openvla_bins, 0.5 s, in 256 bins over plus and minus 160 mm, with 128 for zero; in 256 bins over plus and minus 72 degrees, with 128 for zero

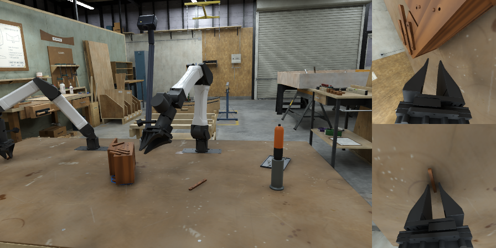R -890 162 1310, 3 98 21, 98 -7 18, 22. L -166 101 1025, -37 85 -38, 57 53 62, 25. Camera 419, -3 -98 -21

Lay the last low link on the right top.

128 129 128 128 128 128 0 128 128 128 128 128 128 84
